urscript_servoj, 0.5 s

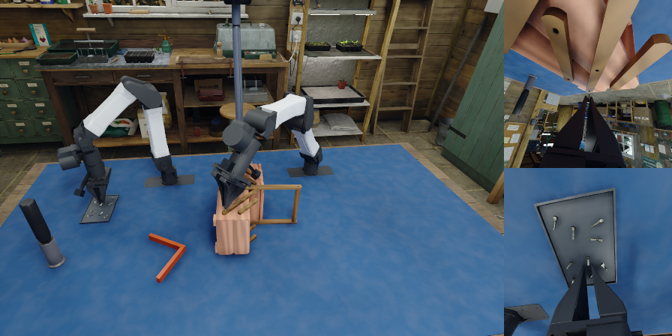R joints -70 1 127 54 93 110, 182 -534 20, -5 1 -100, 1 -100 -1, 12. L joints 44 38 48 51 84 -6, 450 -94 182, 42 -54 -73, 79 62 0, 6. Camera 1113 -134 744, -82 14 -55, 15 99 2
servoj([-1.2152, 0.0158, 2.2154, 0.9389, 1.6187, 1.9169]) # right
rq_move(214) # right
servoj([0.7692, 0.6560, 0.8440, 0.8955, 1.4747, -0.1008]) # left
rq_move(235) # left

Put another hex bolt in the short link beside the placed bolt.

servoj([-1.2152, 0.0229, 2.2269, 0.9174, 1.6187, 1.9168]) # right
servoj([0.7692, 0.6425, 0.8863, 0.8521, 1.4749, -0.1007]) # left
rq_move(255) # left
